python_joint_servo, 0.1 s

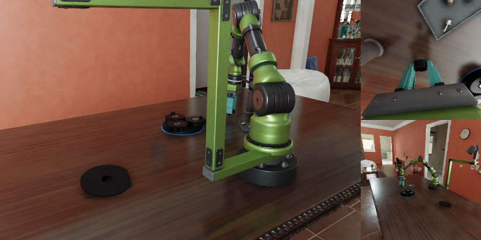R joints 20 41 -17 90 4 58 -91, 418 -241 799, 6 4 -100, -52 86 0, 33. Camera -494 604 1175, 80 -51 -33, -54 -84 0
arm.servo_j([0.348, 0.718, -0.289, 1.574, 0.064, 1.013, -1.592])
arm.gripper.move(0.033)

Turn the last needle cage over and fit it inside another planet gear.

arm.servo_j([0.583, 0.658, -0.105, 1.693, 0.326, 0.871, -1.833])
arm.gripper.move(0.000)
